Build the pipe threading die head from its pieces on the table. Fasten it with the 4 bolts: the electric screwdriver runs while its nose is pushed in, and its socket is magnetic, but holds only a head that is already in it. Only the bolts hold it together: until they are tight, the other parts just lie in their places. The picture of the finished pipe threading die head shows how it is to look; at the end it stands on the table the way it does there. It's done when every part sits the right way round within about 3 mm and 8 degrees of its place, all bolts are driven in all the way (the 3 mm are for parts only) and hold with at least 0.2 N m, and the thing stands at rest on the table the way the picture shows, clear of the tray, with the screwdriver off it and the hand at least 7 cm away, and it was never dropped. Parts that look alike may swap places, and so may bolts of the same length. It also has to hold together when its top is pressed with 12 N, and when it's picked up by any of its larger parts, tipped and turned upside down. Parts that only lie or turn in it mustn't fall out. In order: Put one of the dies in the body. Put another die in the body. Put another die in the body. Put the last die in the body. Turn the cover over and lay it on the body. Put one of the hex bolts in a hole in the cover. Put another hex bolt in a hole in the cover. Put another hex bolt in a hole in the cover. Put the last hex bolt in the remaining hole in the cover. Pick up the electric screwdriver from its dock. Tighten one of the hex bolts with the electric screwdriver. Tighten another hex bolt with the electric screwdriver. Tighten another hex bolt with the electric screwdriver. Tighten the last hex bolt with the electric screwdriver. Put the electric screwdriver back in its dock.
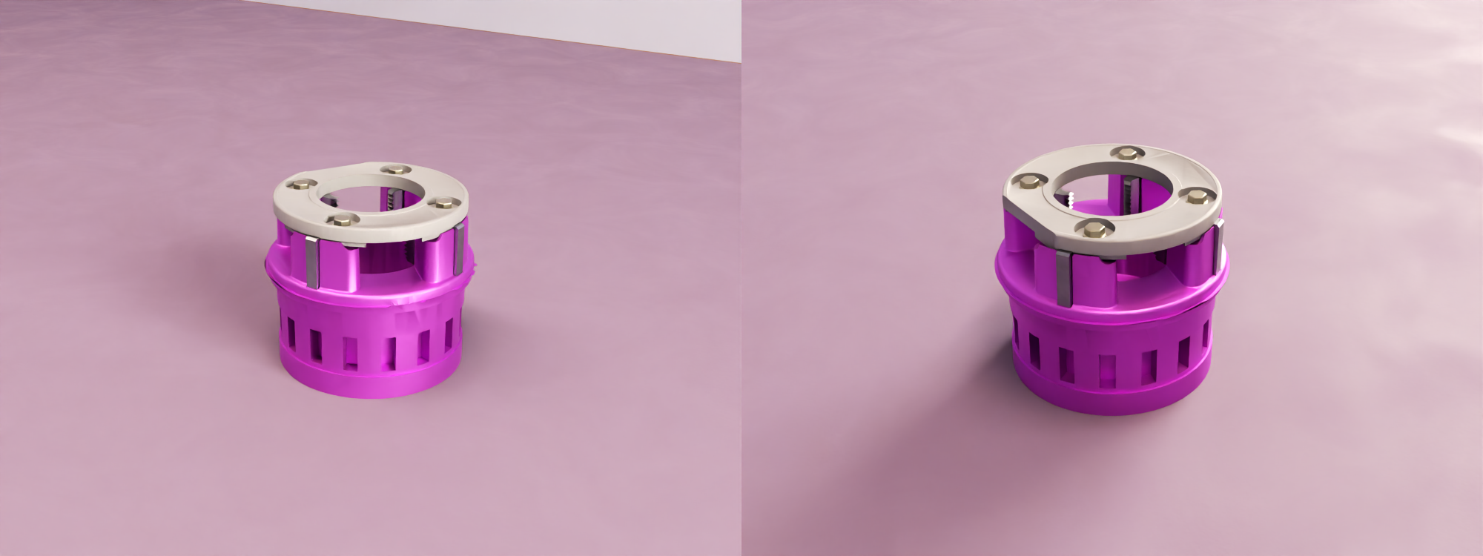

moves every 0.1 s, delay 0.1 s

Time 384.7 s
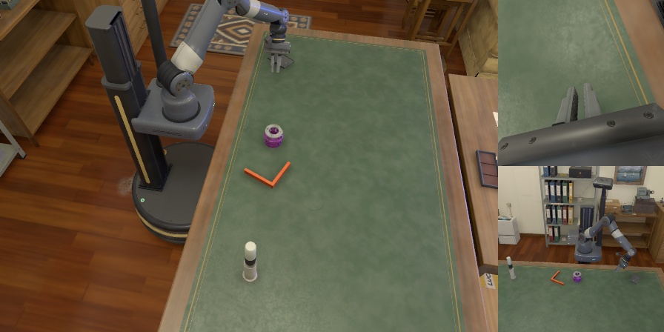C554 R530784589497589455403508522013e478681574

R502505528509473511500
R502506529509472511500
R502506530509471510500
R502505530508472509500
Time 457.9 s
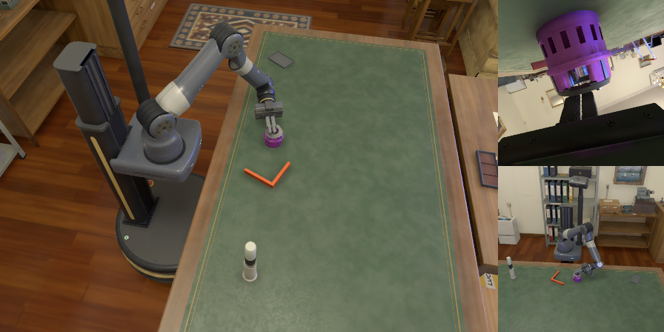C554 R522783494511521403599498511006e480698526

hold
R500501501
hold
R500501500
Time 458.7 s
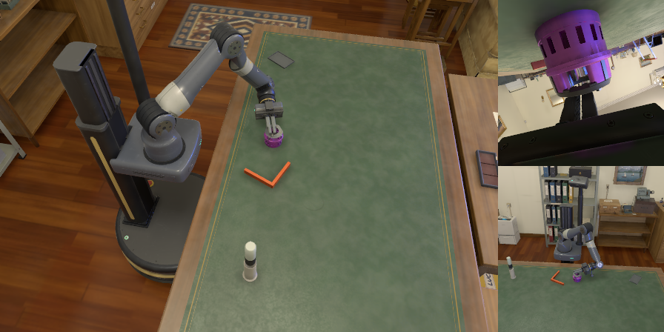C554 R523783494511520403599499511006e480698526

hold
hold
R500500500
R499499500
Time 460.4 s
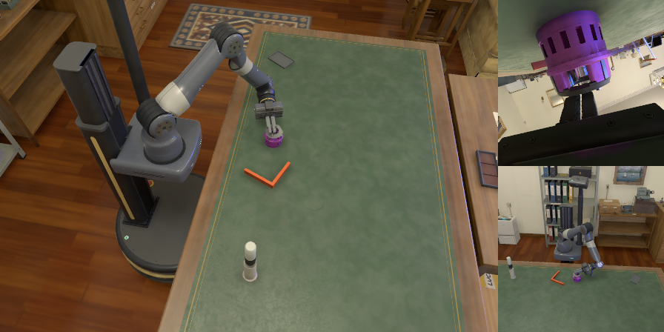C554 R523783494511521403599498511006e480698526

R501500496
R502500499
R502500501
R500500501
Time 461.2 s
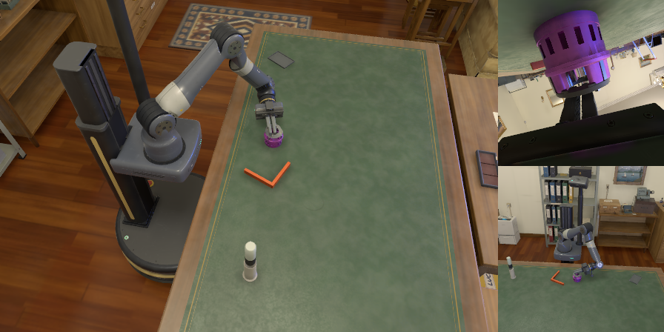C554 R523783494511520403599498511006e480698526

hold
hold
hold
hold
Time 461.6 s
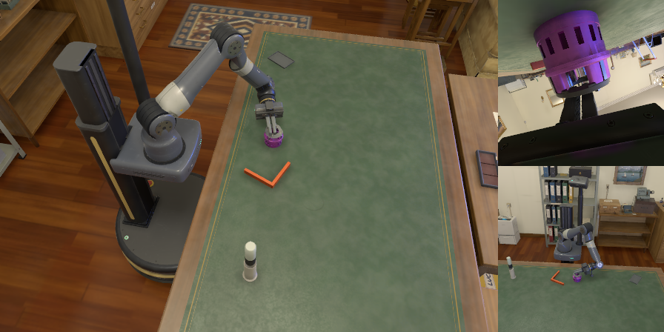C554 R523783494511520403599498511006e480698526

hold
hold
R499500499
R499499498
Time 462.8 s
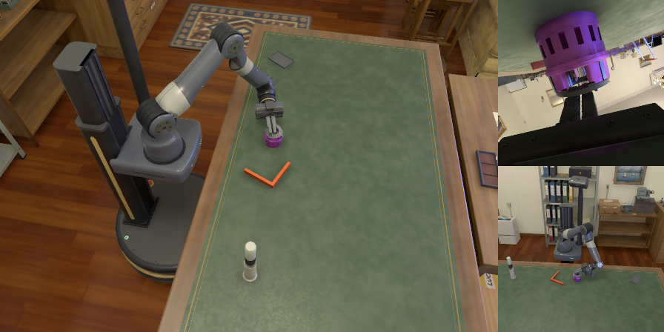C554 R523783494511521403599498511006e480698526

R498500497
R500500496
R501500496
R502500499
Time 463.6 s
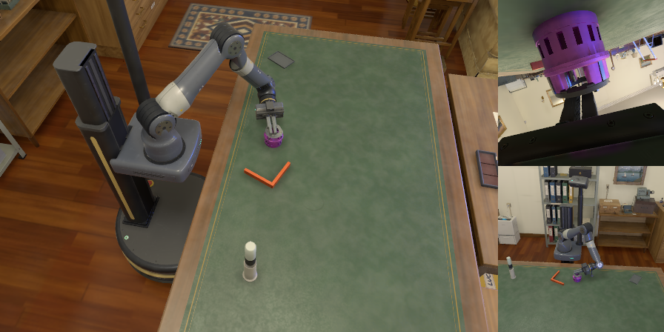C554 R523783494511521403599499511006e480698526

hold
R499500498
R500501498
R500501498
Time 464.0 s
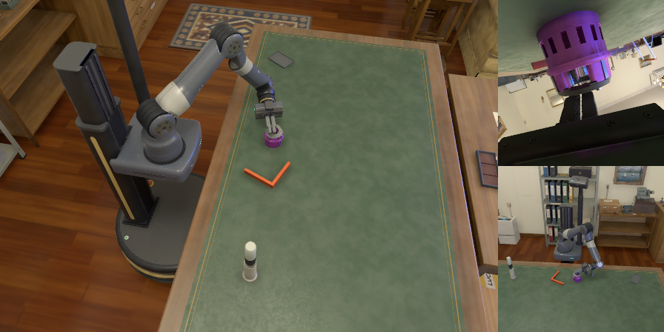C554 R523783494511521403599498511006e480698526

hold
hold
hold
hold
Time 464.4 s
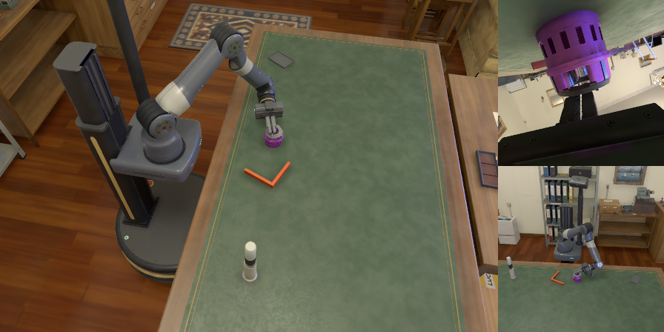C554 R523783494511521403599498511006e480698526

hold
hold
hold
R500500498
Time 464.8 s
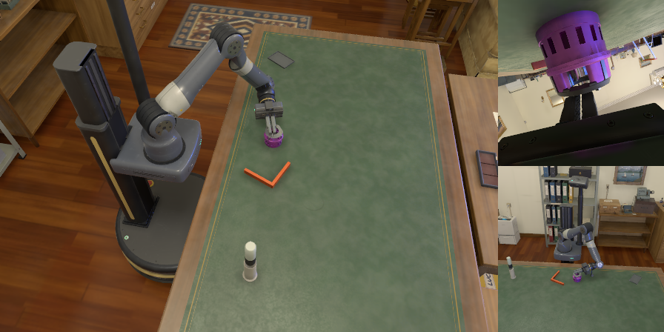C554 R523783494511521403599498511006e480698526

R500498499
R499495499
R498491499
R498490499
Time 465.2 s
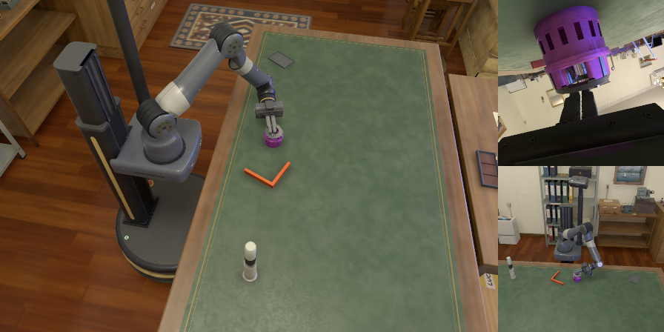C554 R523782494511521403599498511006e480697526

R499492500
R500494500
hold
R499499499
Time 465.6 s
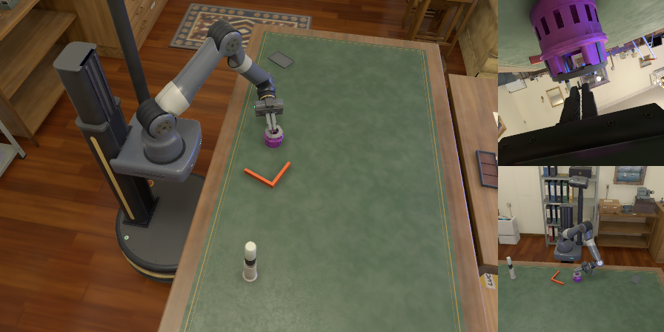C554 R523779494511521403599498511006e478695525

hold
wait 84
R498501498
R497504497
R498505497
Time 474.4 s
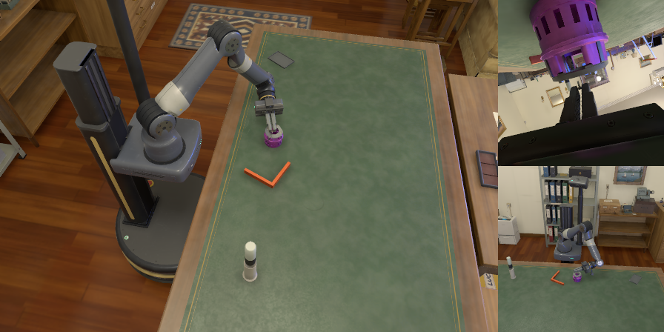C554 R522779494511521403599498511006e478695525

R499505499
R499505500
R499505500
R500504499
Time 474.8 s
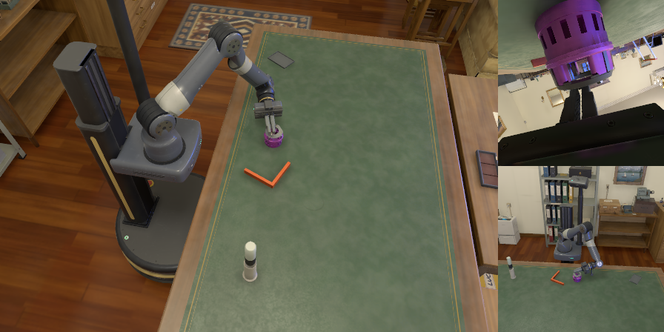C554 R522782494511521403599499511006e479697525

hold
hold
R500500499
R499500500
hold
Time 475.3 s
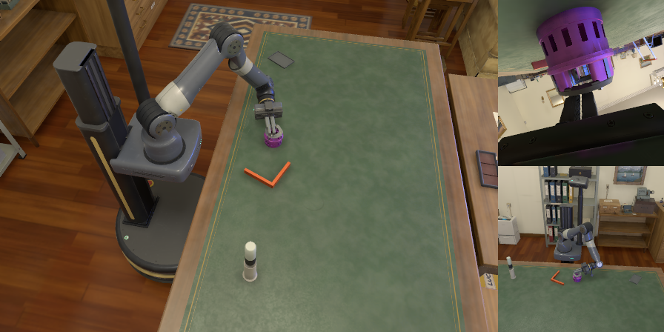C554 R522783494511521403599498511006e480698526

R498500500
R498501499
hold
R499500498
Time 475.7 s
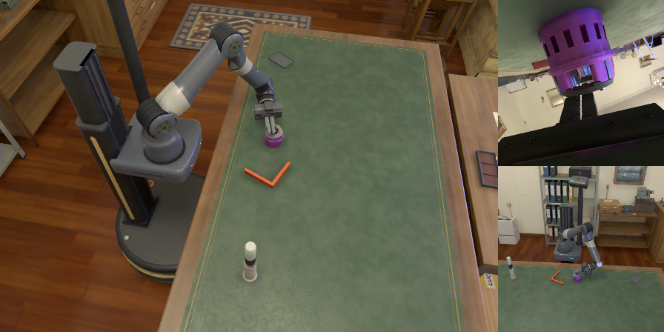C554 R522783494511521403599498511006e480698526

hold
R500500498
R501500499
hold
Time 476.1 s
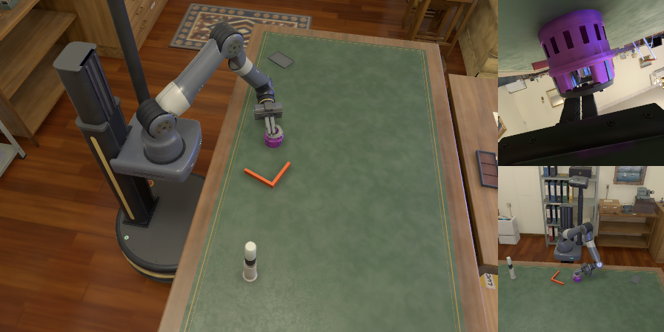C554 R522783494511521403599498511006e480698526

R499499500
R498500501
R497500500
R497500499
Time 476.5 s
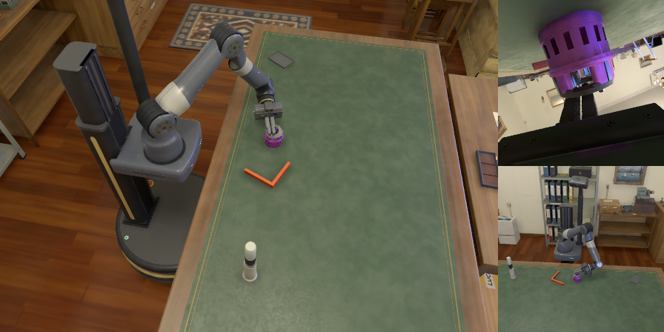C554 R522784494511521403599498511006e480698526

R498500498
R499500497
R499500498
R499501499
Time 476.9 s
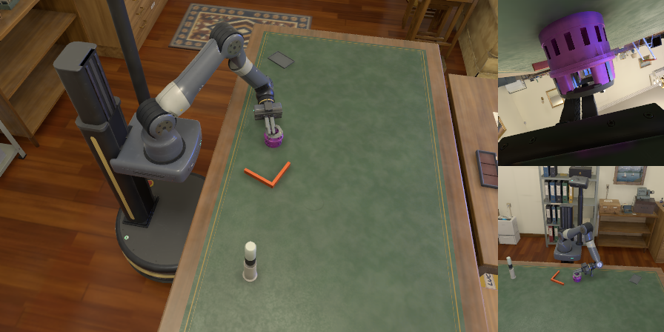C554 R522784494512521403599498511006e480698526

hold
hold
hold
hold
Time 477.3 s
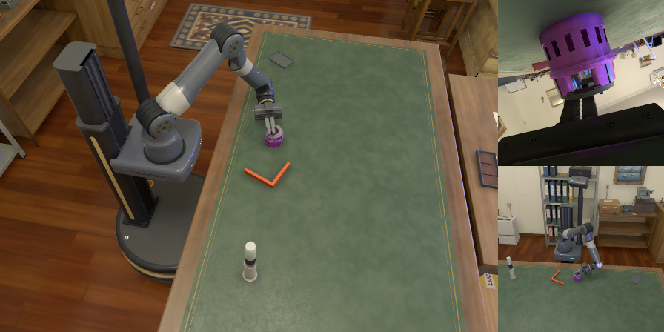C554 R522784494511521403599498511006e480698526

hold
hold
hold
hold
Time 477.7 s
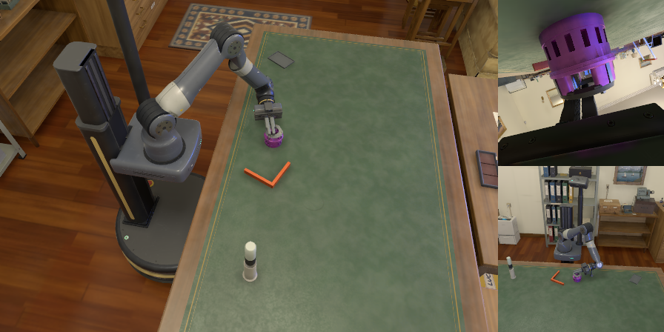C554 R522784494511521403599498511006e480698526

hold
hold
hold
hold
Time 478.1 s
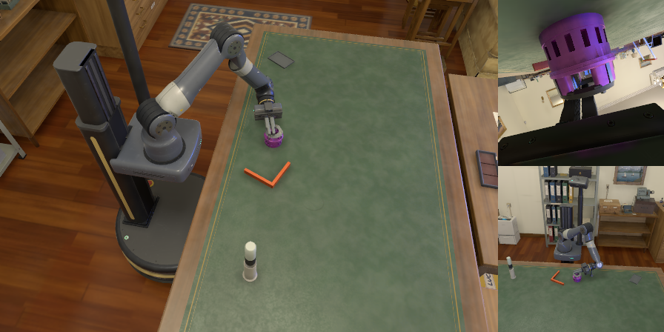C554 R522784494511521403599498511006e480698526

hold
hold
hold
hold
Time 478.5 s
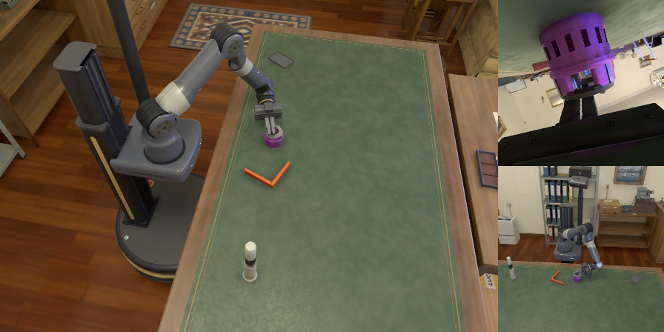C554 R522784494511521403599498511006e480698526

hold
hold
hold
hold
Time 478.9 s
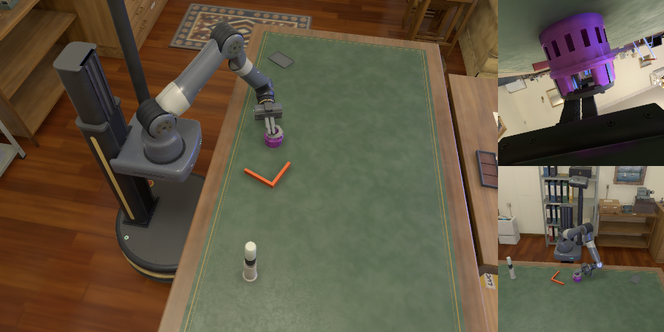C554 R522784494511521403599498511006e480698526

hold
hold
hold
hold
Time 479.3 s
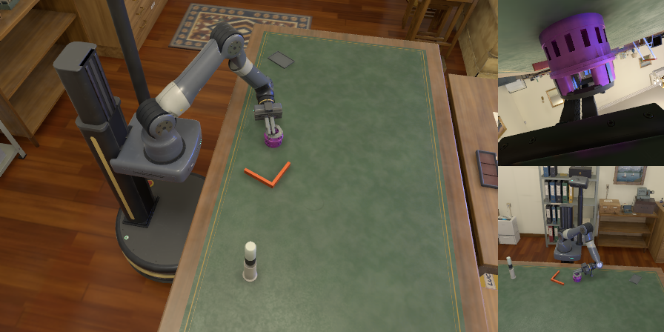C554 R522784494511521403599498511006e480698526

hold
hold
hold
hold
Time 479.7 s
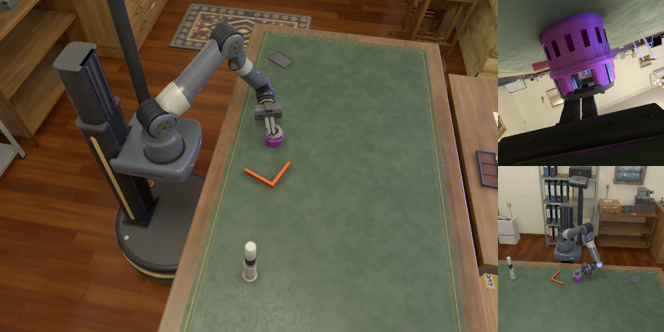C554 R522784494511521403599498511006e480698526

hold
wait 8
R499500499500500500515
R499500499500500500507
hold
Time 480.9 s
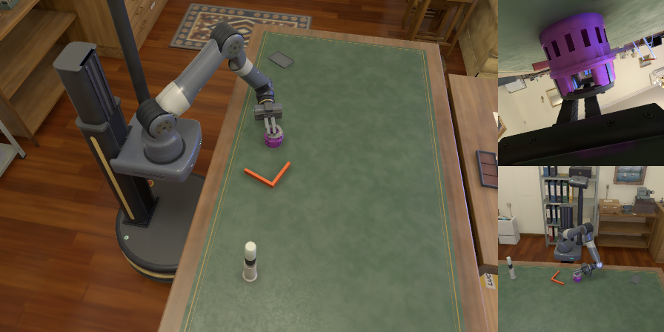C554 R522784494511520403599498511016e480698526

R499495499
R500489500
R497481492502503502500
R491475479504507505504
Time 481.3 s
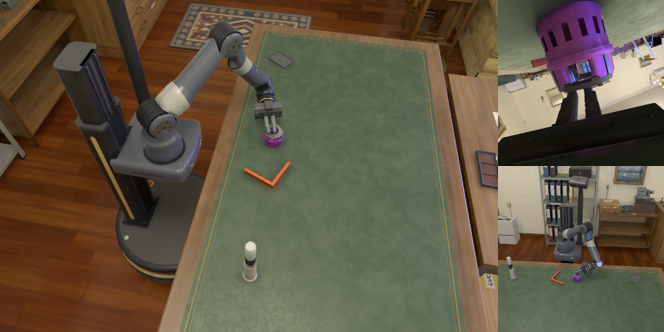C554 R522781493511521403599499511013e479697525

R489473467507512507500
R490475460509514508500
R490477456511516508500
R489478457512516506504
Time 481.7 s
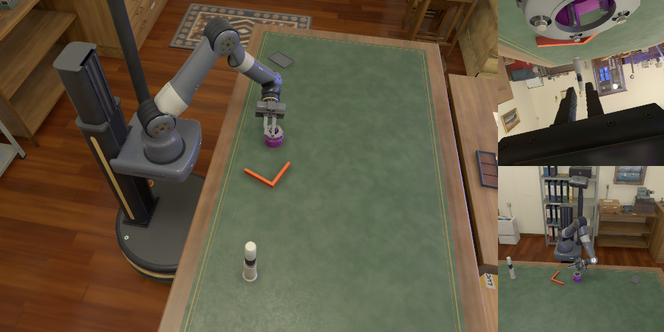C554 R517770479491532406599509494017e476685513

R490477458513516505500
R489478460513515503503
R489479460514514501500
R490480460515514500500
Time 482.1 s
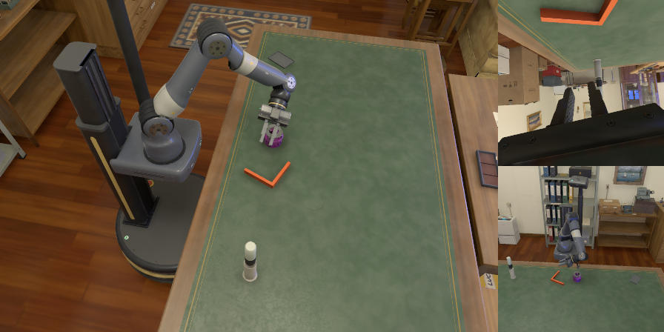C554 R513761461468549419595519474024e472676496

R491481460515513499500
R491481458515513498505
R491483458515512497500
R493484458514511496500
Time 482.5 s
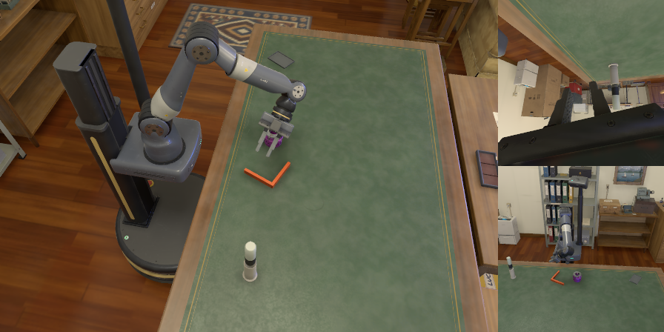C554 R509753443455567440588525460029e465669482

R493485459514510495500
R492487458514509494505
R492489457513508493500
R493490455513507493503
